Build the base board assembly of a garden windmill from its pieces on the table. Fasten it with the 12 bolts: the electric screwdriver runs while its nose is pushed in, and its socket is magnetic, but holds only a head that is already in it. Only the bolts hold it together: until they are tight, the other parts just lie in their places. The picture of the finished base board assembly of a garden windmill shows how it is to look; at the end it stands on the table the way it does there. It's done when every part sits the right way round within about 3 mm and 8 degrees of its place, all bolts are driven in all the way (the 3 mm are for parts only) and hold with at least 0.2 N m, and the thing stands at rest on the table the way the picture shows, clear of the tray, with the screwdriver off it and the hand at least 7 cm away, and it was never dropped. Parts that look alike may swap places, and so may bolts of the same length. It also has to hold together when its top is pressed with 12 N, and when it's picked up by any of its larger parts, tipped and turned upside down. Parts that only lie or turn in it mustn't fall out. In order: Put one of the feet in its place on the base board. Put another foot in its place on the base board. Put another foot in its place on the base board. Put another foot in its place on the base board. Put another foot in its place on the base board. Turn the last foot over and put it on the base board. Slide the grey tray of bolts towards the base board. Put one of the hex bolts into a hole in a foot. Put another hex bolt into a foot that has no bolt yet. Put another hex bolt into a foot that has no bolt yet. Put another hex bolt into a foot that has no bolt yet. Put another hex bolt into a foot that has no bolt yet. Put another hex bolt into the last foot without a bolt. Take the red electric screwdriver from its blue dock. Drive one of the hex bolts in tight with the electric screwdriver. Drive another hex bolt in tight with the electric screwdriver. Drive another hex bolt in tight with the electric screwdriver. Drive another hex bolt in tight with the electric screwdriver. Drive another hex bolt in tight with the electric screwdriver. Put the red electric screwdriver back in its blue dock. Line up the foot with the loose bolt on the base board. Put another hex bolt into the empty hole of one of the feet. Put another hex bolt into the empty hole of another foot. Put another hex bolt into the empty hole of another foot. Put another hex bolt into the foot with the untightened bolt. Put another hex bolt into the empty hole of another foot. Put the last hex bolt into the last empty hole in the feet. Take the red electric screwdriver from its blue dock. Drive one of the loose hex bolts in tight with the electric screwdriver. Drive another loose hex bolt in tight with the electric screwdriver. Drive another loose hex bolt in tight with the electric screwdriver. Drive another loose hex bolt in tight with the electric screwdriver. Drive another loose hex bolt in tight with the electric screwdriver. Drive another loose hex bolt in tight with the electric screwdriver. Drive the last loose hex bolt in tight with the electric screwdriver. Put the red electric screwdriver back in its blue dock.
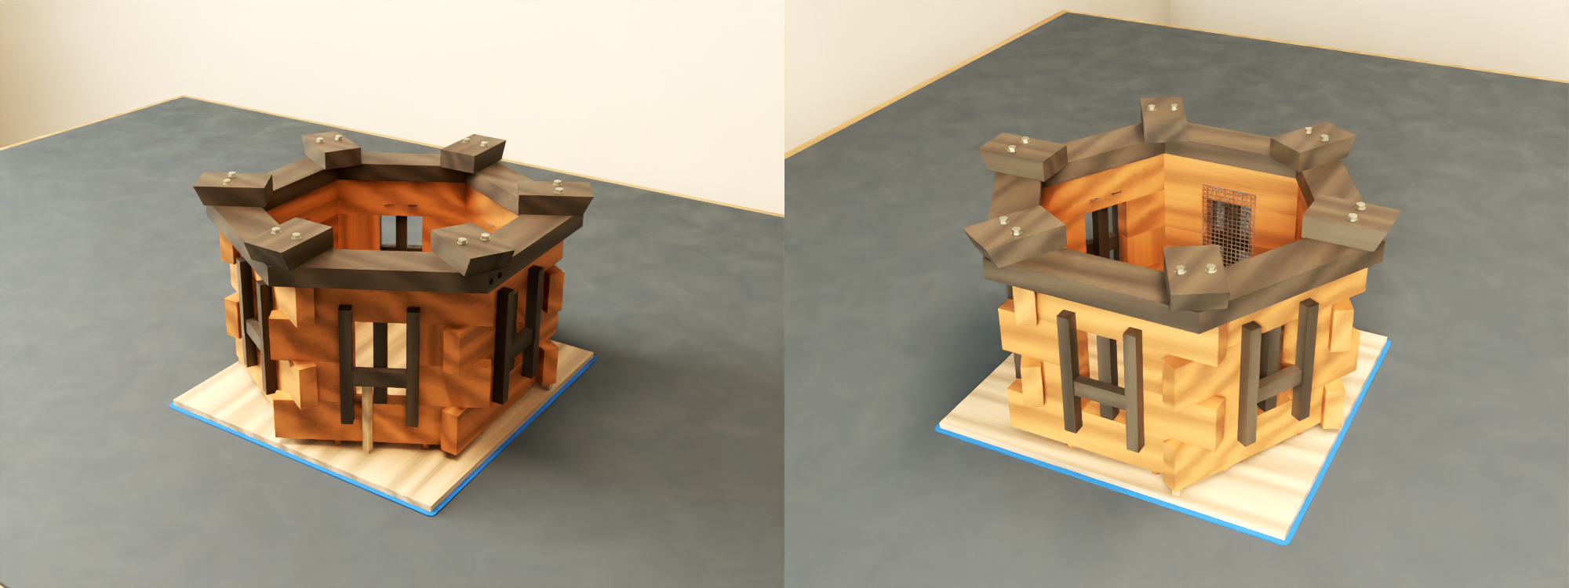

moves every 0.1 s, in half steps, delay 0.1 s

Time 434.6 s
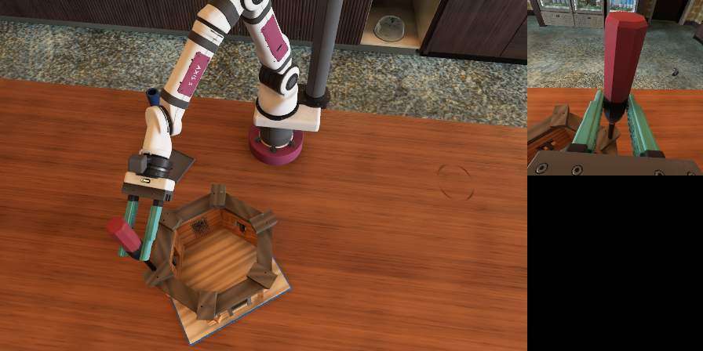C558 R440661306481545413402501522030

R527468482499492501500
R550472469499488501500
R569476457499484501500
R582484451497482500500
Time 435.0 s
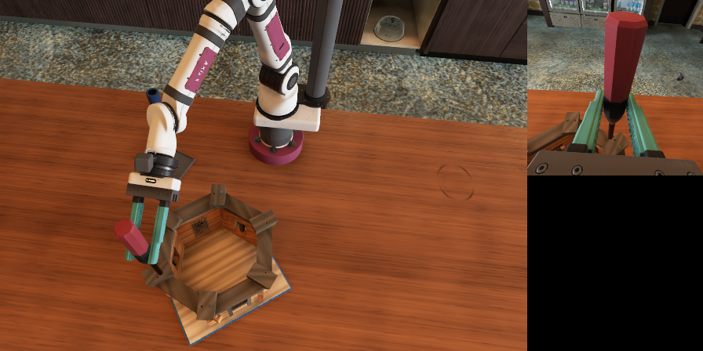C558 R448656301486545412401500516030

R585492448499480499500
R581500452499482499500
R570506459499484501500
R557510468499488501500
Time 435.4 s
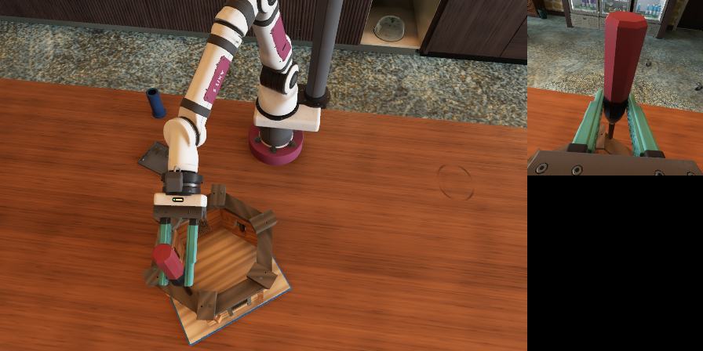C558 R466655289498544410400500502030

R541514477499490499500
R525514486499492499500
R513512494
R506508498500498500500
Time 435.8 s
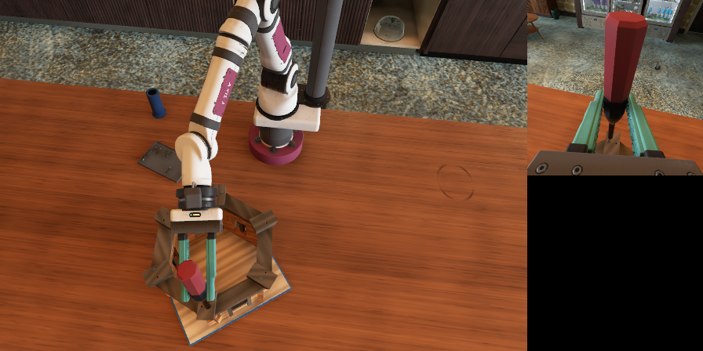C558 R472658286503544410400500497030

R503506500500498500500
hold
R500500500
hold
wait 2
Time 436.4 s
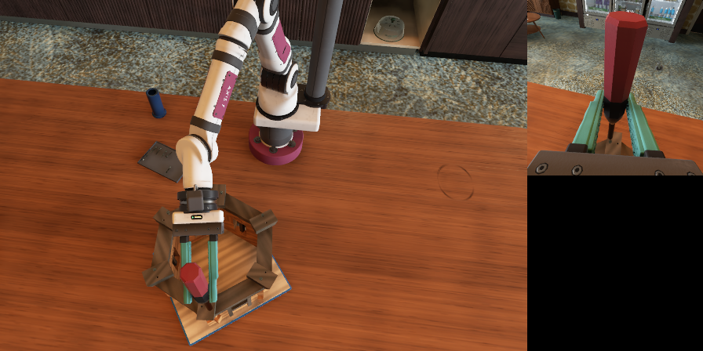C558 R473659285503544410400500496030

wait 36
R500500503
R500500506
R498502507
R498504507
hold
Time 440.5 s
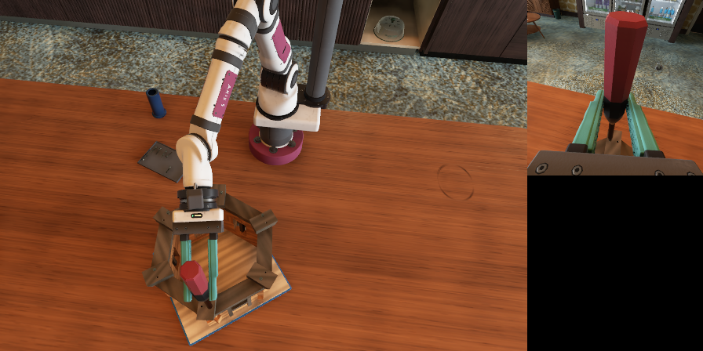C558 R472659286503544410400500496030

R500502503
R500502500
hold
hold
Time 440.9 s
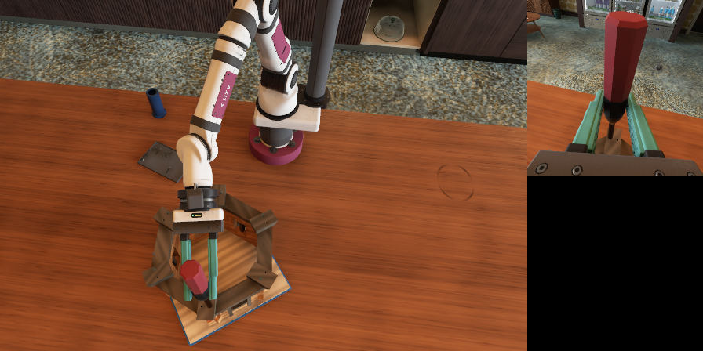C558 R472660287503544410400500496030

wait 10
R500500500
R500504500
R500506500
R500506500
R499510501
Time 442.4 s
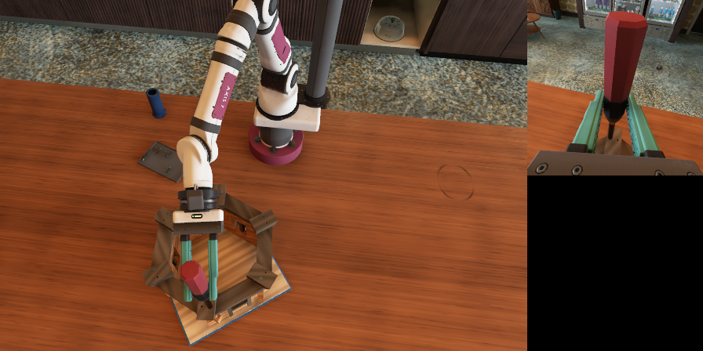C558 R472661287504543410400500496030

R500510500
hold
R500508500
hold
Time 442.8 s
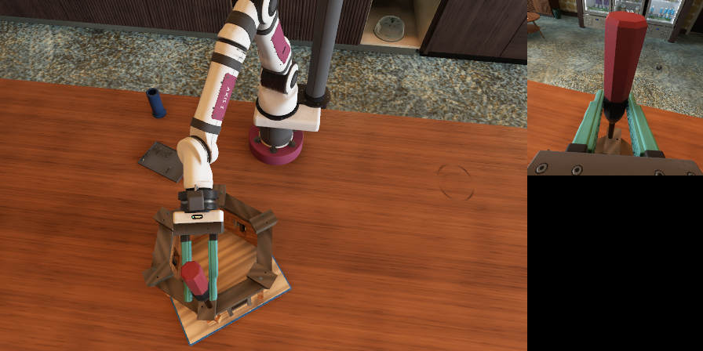C558 R472661287503544410400500496030

hold
hold
R501506501
hold
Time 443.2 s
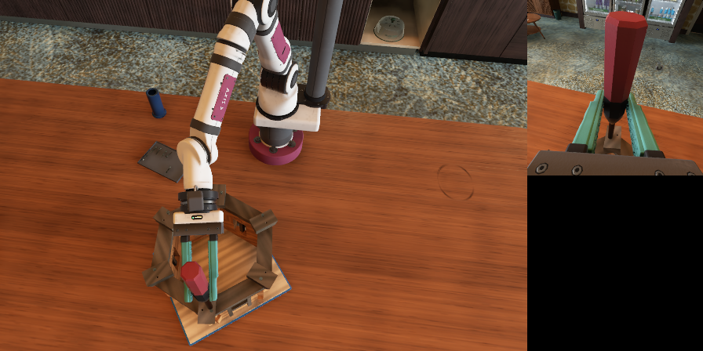C558 R472662287504543410400500496030

hold
hold
hold
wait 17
R501508501
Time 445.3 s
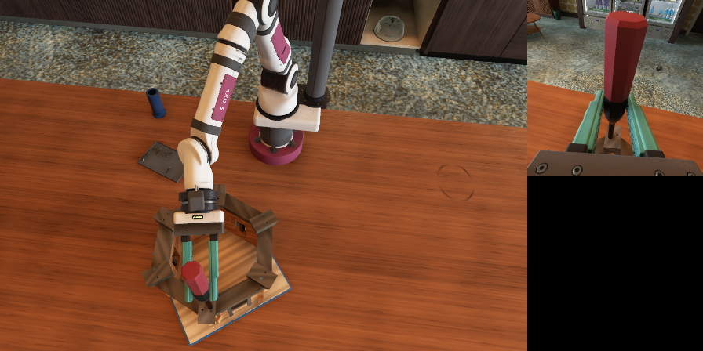C558 R472662287503543410400500496030

hold
R500508500
R500508500
hold
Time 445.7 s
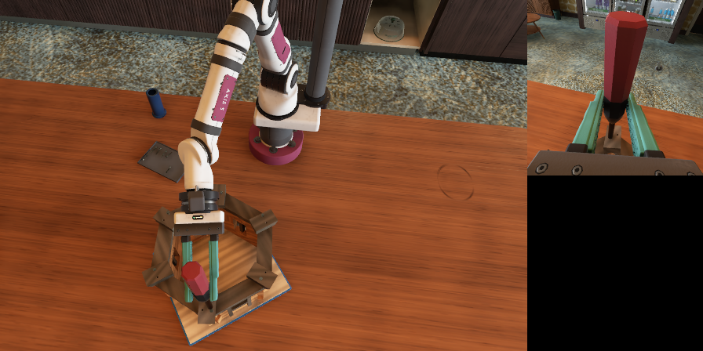C558 R472662287503543410400500496030

hold
hold
R500508500
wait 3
R500508500
hold
R500508503
R500510503
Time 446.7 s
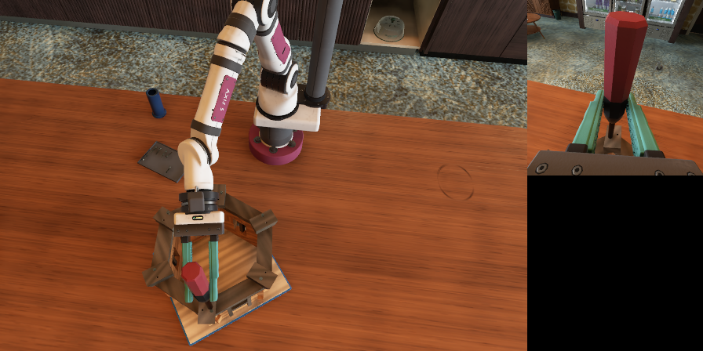C558 R472662287504543410400500496030

hold
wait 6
R500512500
hold
hold
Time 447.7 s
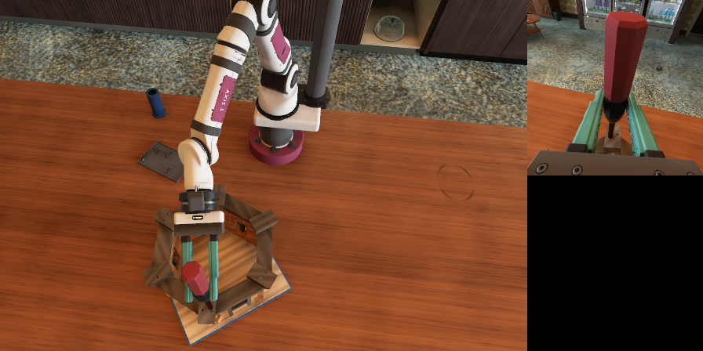C558 R472662287504542409400500496030

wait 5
R499514501
hold
hold
R500514500
hold
hold
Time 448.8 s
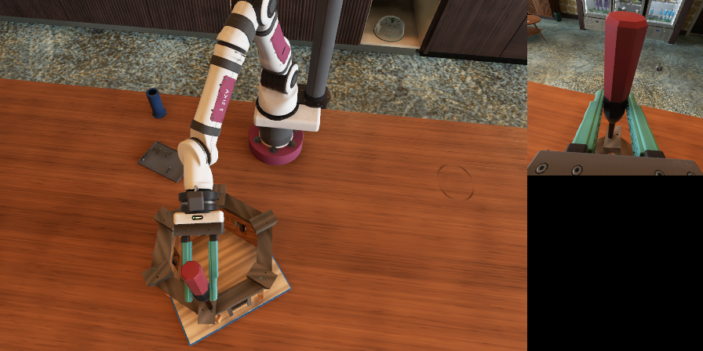C558 R472662287504542409400501496030

hold
R500516500
hold
hold
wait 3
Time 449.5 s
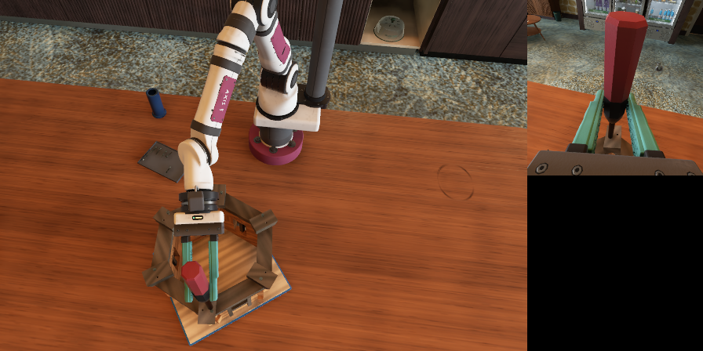C558 R472662287504542409400501496030

hold
R501518501
hold
R500518500
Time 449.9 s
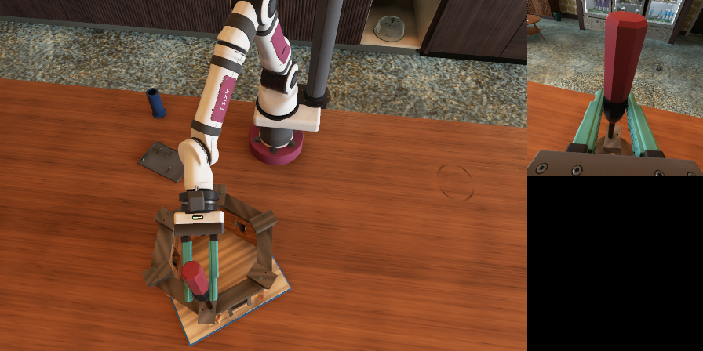C558 R472662287503542409400500496030

hold
hold
hold
hold
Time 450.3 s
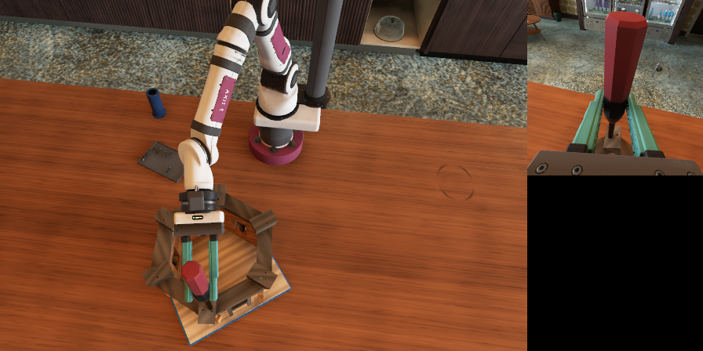C558 R472662287504542409400500496030

hold
hold
hold
hold
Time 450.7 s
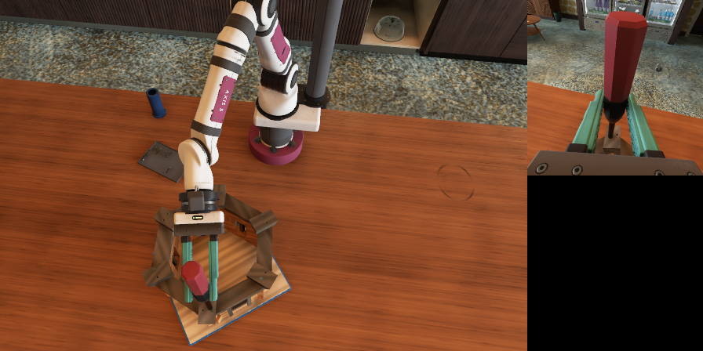C558 R472662287503542409400500496030

hold
hold
hold
hold
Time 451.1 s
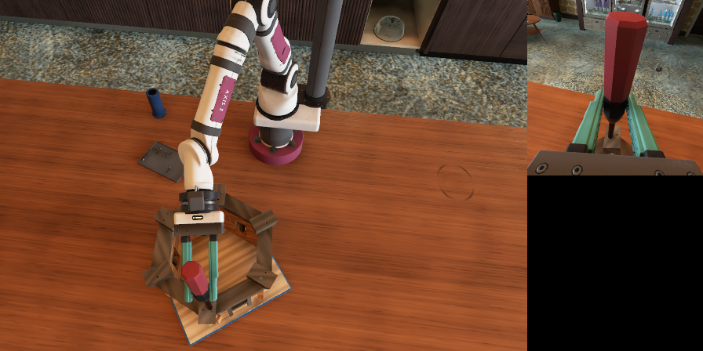C558 R472662287503542409400500496030

hold
hold
hold
hold
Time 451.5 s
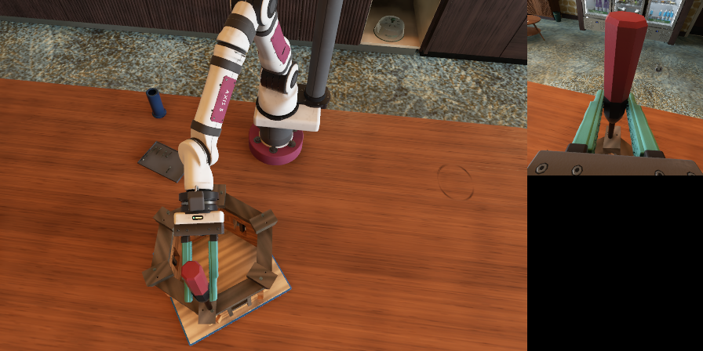C558 R472662287503542409400500496030

hold
hold
hold
hold
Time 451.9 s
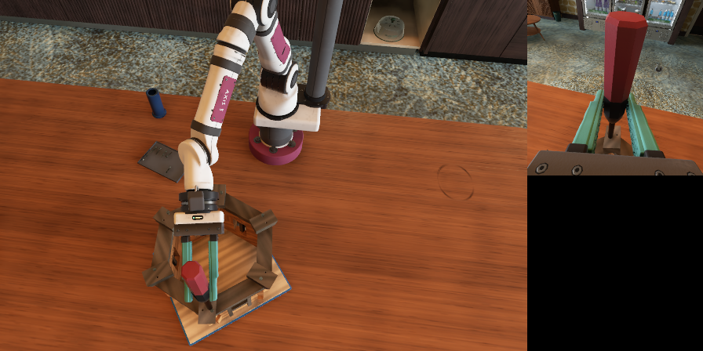C558 R472662287503542409400500496030

hold
hold
hold
hold
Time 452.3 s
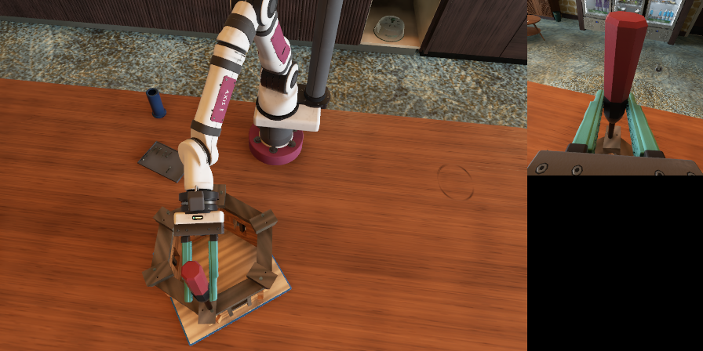C558 R472662287503542409400500496030

hold
hold
hold
hold
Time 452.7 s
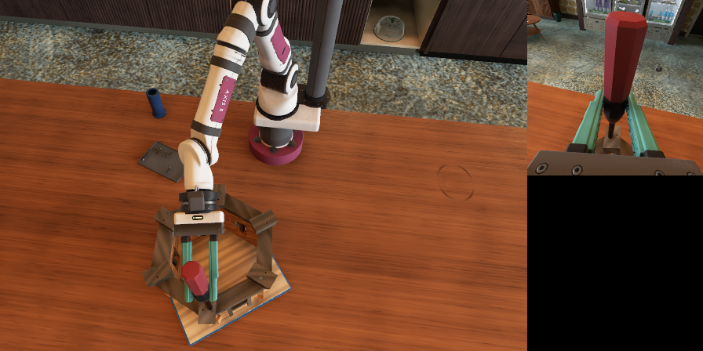C558 R472662287503542409400500496030

hold
hold
hold
hold
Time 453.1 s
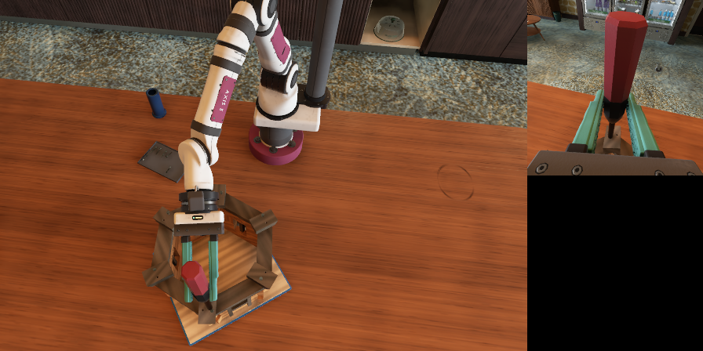C558 R472662287503542409400500496030

hold
hold
hold
hold
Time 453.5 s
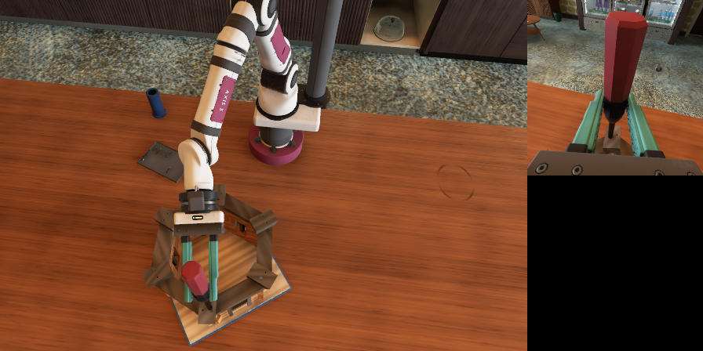C558 R472662287503542409400500496030

hold
hold
hold
hold
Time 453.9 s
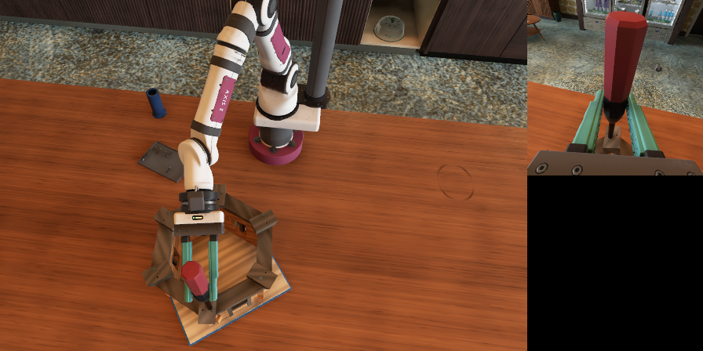C558 R472662287503542409400500496030

hold
hold
hold
hold
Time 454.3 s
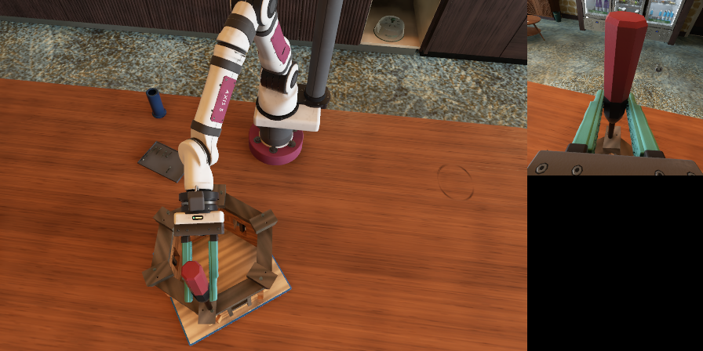C558 R472662287503542409400500496030

hold
hold
hold
hold
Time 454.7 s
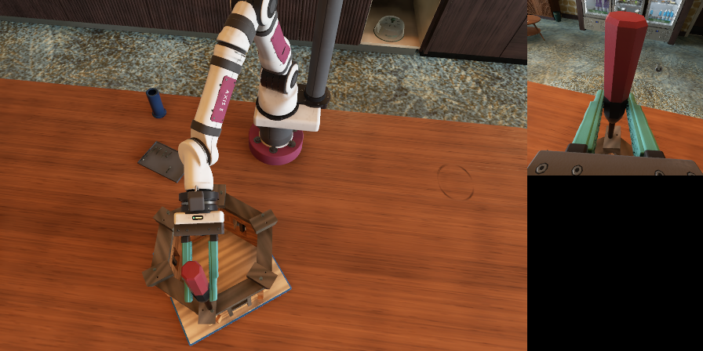C558 R472662287503542409400500496030

hold
hold
hold
hold
